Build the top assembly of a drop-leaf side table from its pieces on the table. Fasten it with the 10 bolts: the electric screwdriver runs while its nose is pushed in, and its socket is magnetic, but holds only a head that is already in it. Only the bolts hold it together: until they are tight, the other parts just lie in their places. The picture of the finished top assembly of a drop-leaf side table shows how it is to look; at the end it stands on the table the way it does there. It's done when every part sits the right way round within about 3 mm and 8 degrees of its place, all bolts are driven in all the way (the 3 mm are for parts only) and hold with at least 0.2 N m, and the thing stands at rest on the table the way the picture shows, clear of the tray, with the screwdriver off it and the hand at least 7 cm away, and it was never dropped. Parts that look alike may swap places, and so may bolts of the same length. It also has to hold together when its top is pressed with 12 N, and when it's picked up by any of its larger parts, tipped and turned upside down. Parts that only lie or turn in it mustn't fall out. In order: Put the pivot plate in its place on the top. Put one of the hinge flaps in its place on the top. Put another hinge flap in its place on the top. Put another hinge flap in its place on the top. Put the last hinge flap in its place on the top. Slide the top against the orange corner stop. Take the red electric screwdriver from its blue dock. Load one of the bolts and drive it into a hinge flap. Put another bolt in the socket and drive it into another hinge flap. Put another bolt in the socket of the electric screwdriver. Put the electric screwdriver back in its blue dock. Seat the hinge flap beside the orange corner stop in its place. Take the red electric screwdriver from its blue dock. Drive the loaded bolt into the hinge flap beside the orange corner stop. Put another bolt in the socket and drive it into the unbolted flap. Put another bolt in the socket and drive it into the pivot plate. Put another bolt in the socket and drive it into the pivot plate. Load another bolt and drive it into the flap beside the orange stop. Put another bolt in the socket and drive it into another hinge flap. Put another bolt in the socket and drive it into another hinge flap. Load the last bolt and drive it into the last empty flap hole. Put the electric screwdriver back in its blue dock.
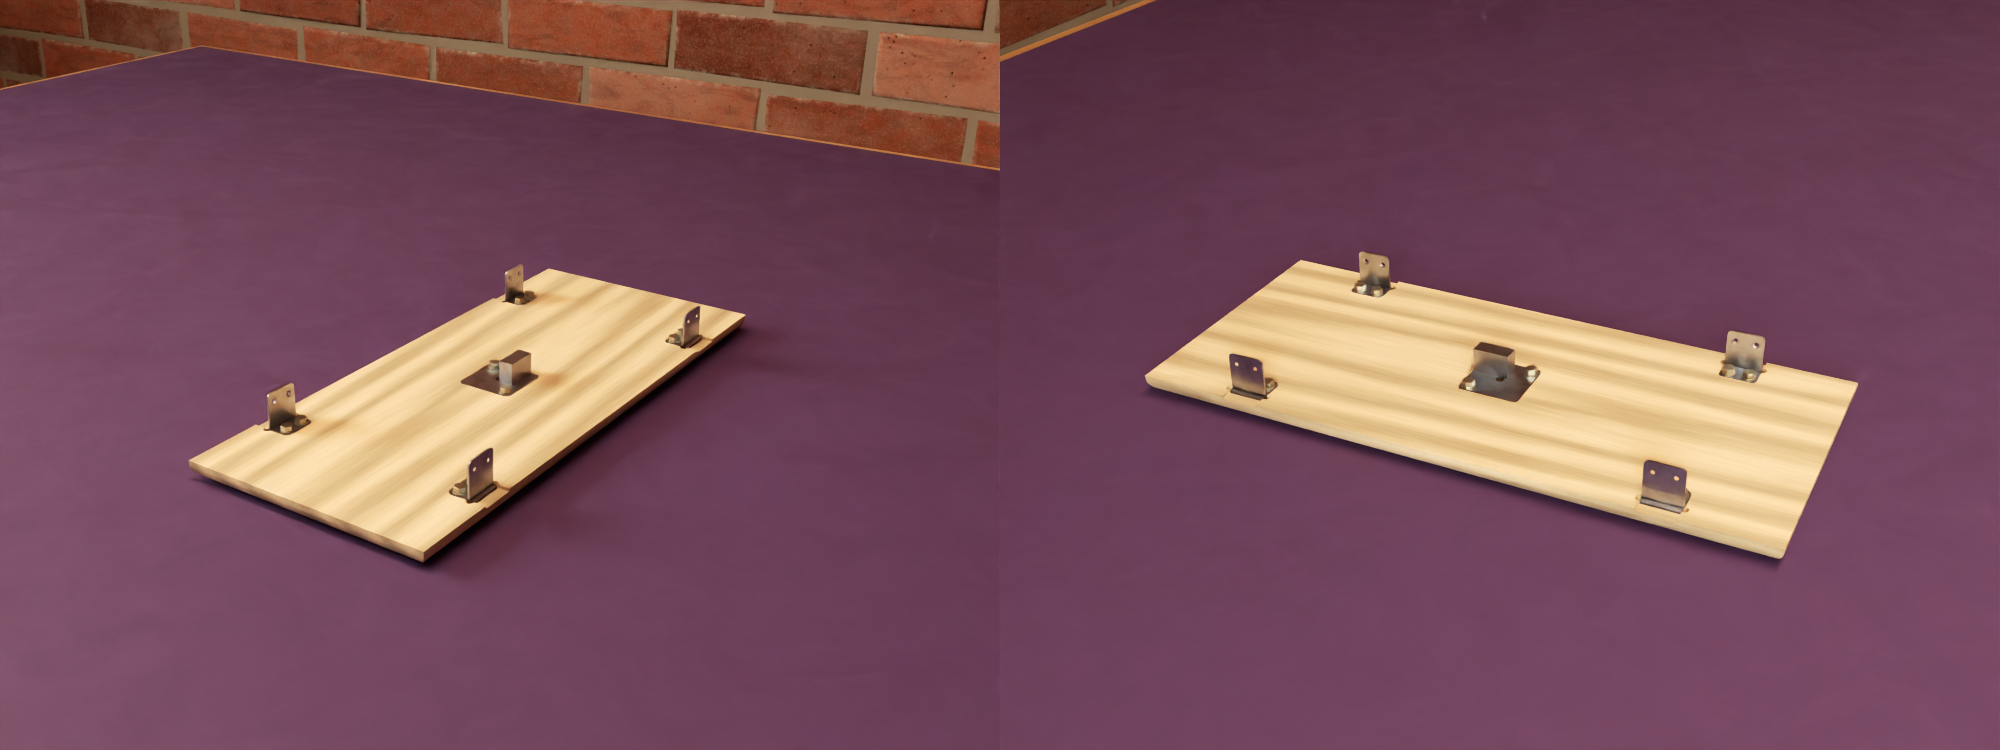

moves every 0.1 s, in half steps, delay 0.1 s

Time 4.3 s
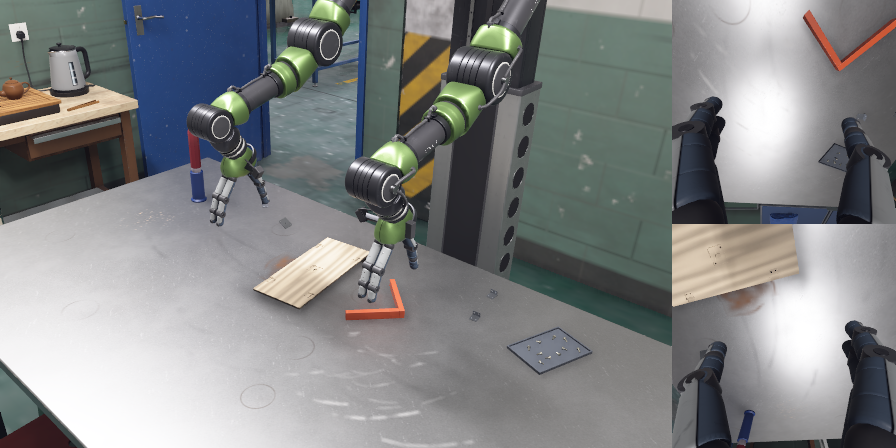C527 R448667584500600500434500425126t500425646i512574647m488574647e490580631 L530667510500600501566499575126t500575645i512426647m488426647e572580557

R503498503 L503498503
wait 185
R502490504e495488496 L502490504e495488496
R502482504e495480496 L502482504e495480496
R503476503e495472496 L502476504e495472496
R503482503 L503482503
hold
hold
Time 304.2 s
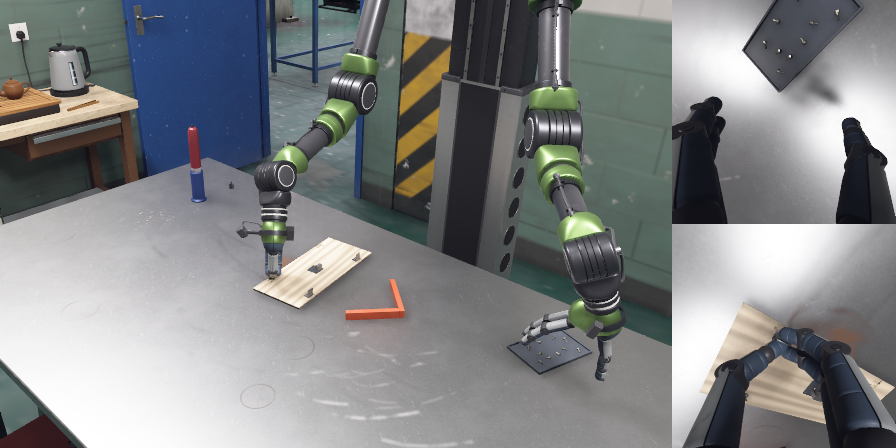C527 R466704573495599516495484599000t500496644i512504645m488503645e513615649 L611693486477593527588532466126t500576646i512426647m488426646e614611560

R500506503
hold
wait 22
R499500504
hold
hold
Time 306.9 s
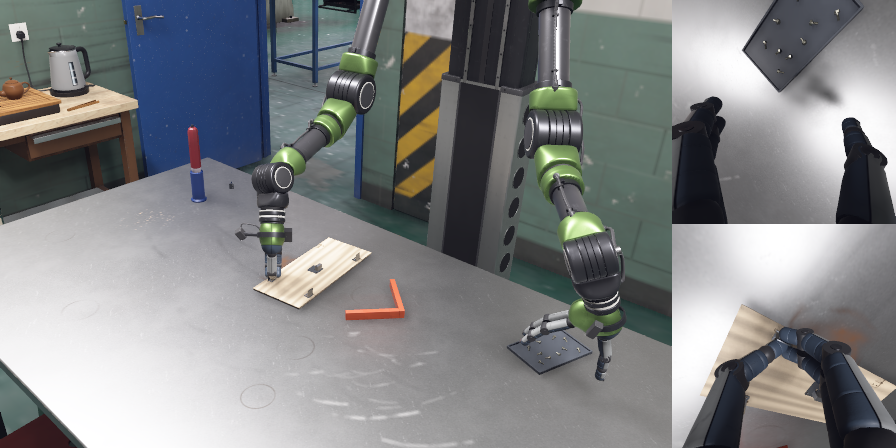C527 R466705573497599516496484599000t500496644i512504645m488503645e512615648 L611693486477593527588532466126t500576646i512426647m488426646e614611560

R500500503
R500500500
Ri500495498
R500500500
R499500502
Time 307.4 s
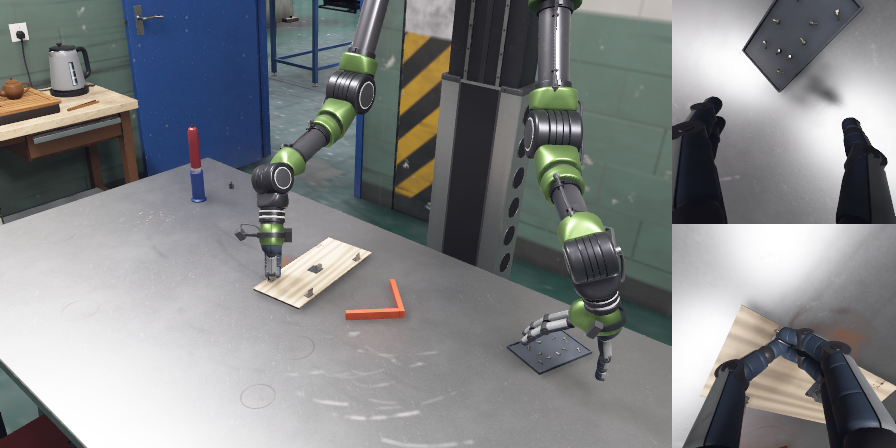C527 R466705573497599516496484599000t500496644i512504645m488503645e512615648 L611693486477593527588532466126t500576646i512426647m488426646e614611560

R499500502494500500500
R500500503490500499500
R500500506486498501500
R500498506487496500500
R500500506490498499500
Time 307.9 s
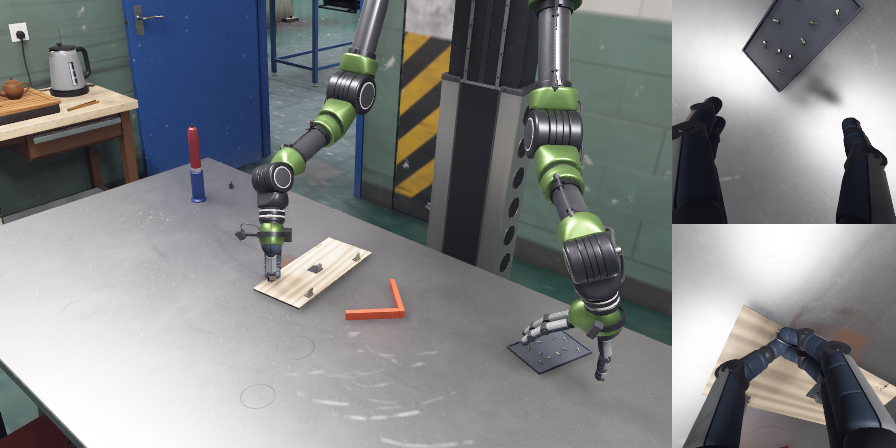C527 R466706573497599512496488599000t500496644i512504646m488503645e513616650 L611693486477593527588532466126t500576646i512426647m488426646e614611560

hold
hold
R500498503498500499500
hold
hold
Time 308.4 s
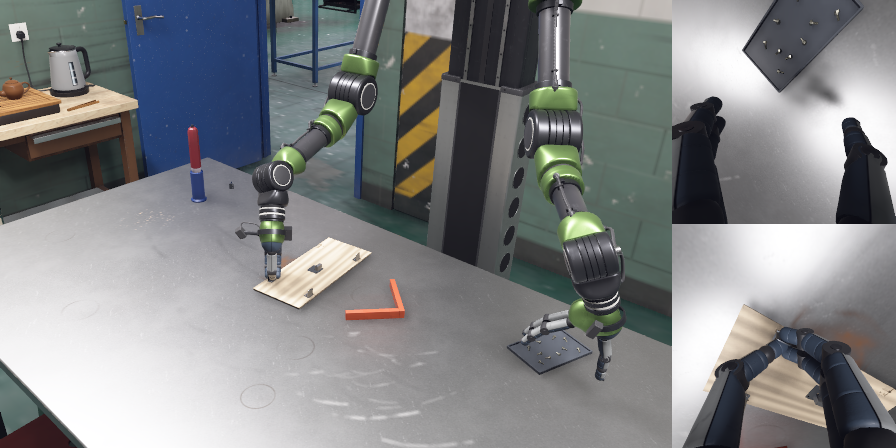C527 R466706573498600508495492600000t500496644i512504646m488503645e513616652 L611693486477593527588532466126t500576646i512426647m488426646e614611560

hold
Ri500494497
hold
hold
hold
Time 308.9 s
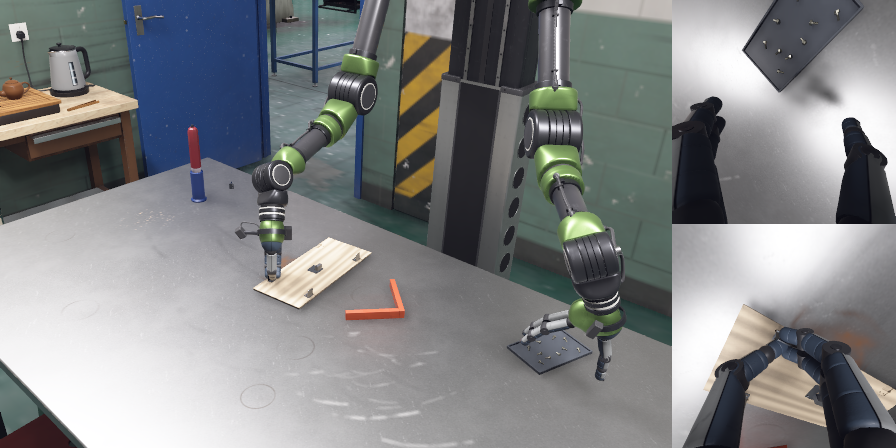C527 R466706573498600507495492600000t500496644i512504645m488503645e513616652 L611693486477593527588532466126t500576646i512426647m488426646e614611560

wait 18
Rt500502499i500497499m500498499
Rt500501500i500499500m500499500
Rt500498500i500502500m500502500
Rt500497500i500503500m500503500
Rt500497500m500503500
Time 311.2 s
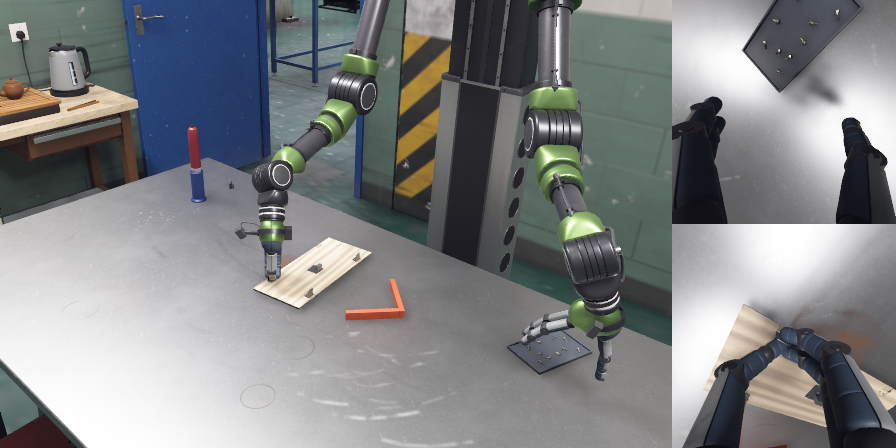C527 R466706573498600507495492600000t500495644i512504646m488504646e513616652 L611693486477593527588532466126t500576646i512426647m488426646e614611560

Ri500502500
Rt500499500
Ri500501500m500501500
R500498503t500498500i500503500m500503500
R500494503t500497500m500503500
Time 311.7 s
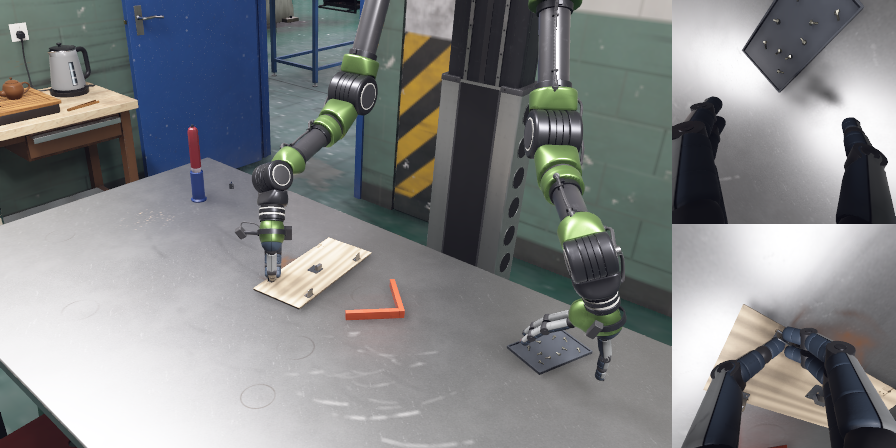C527 R466706573498600507495492600000t500492644i512507646m488507646e513616652 L611693486477593527588532466126t500576646i512426647m488426646e614611560

R500490503t500494501i500506501m500506501
R500484503t500494501m500505501
R500478503t500491501i500509501m500509501
R500468503t500492500i500508500m500508500
R500468503
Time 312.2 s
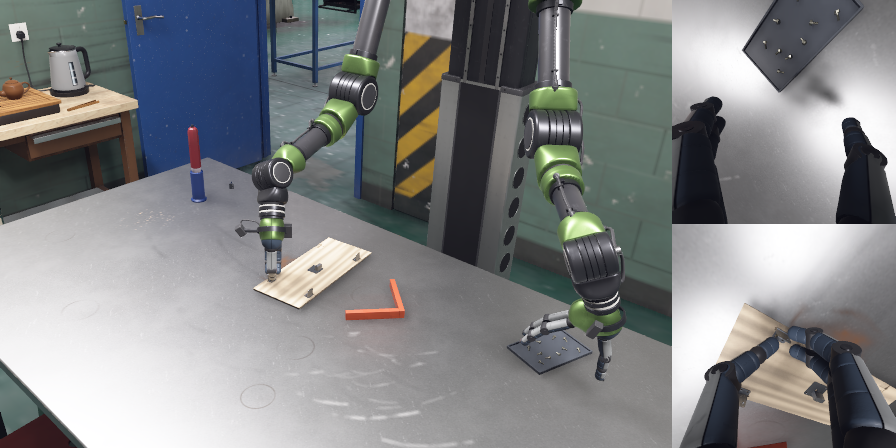C527 R466704573498600507495493600012t500485645i512514647m488514647e514617653 L611693486477593527588532466126t500576646i512426647m488426646e614611560

R499476502t500497500
hold
hold
R500498503
hold
hold
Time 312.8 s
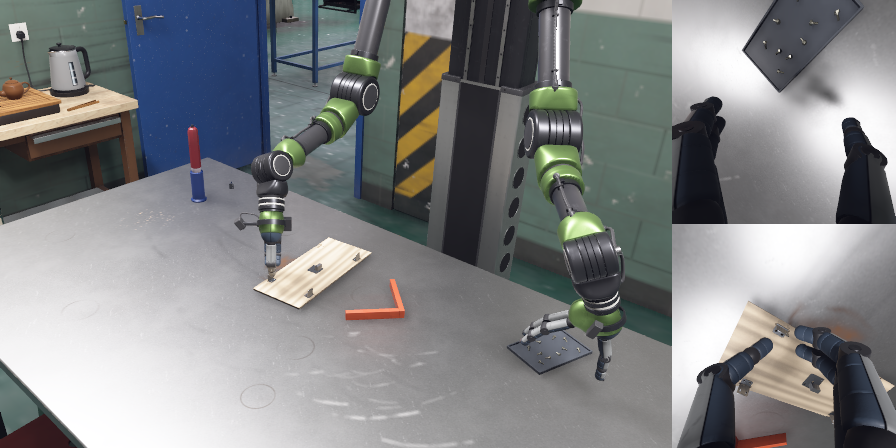C527 R466700573498600507495492600024t500479645i512520646m488520646e515617654 L611693486477593527588532466126t500576646i512426647m488426646e614611560

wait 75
R500496506t500498500i500502500m500502500
R497488519
R493478536500502500500t500495500i500505500m500505500
R487476562500504500500i500505500m500505500
R478478584497506500500t500495500i500505500m500505500
R470486609497508500500t500495500i500506500m500506500
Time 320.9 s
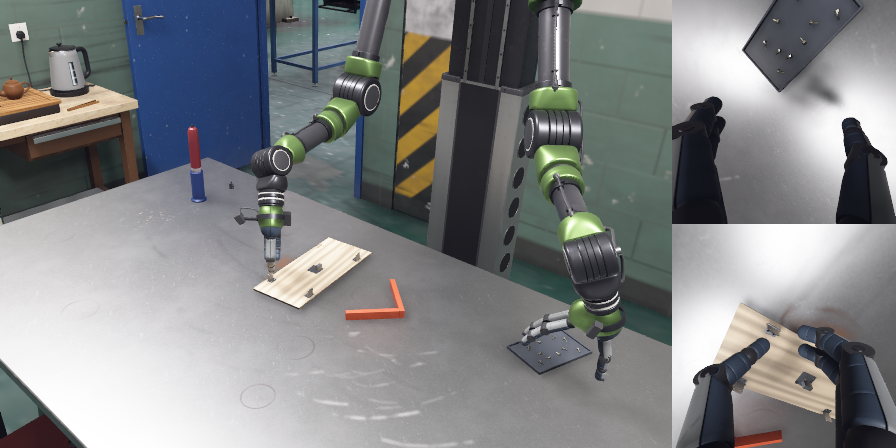C527 R465697577498600507495493600032t500475645i512524646m488524646e517619658 L611693486477593527588532466126t500576646i512426647m488426646e614611560

R467490622497510500500t500495500
R465494630498510499500t500494500i500506500m500506500
R466496636500510500500
R467498635500510500500t500493500i500507500m500507500
R466500636500510500500t500496500i500505500m500505500
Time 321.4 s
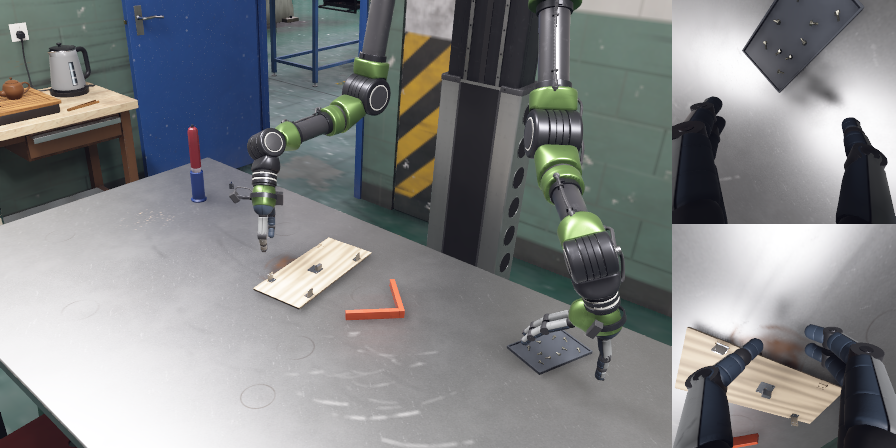C527 R459695600499600505501495600047t500467645i512531646m488531647e524622671 L611693486477593527588532466126t500576646i512426647m488426646e614611560

R467502637500510500500t500492500i500508500m500508500
R464504640500512500500t500496500i500504500m500504500
R466502639499512502500t500492500i500508500m500508500
R466502639500512500500t500496500i500504500m500504500
R467502637500510500500t500492500i500508500m500508500
